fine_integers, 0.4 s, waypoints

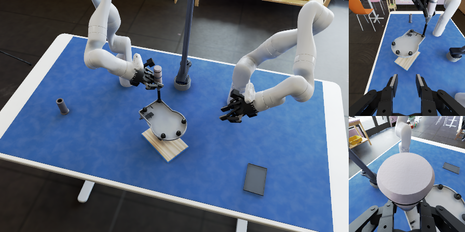R 308 -58 335, -39 67 -63, 87 50 0, 35. L 418 270 350, 0 -72 -70, -100 0 0, 39. Camera 1166 220 1309, -57 -13 -81, -24 97 2
30846,-5758,33477,-11630,-20061,-5470,3481,41790,27011,34983,17517,-17507,7380,3862

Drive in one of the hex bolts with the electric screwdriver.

30804,-5825,32692,-11625,-20058,-5474,0,41782,27021,34986,17517,-17509,7382,3863
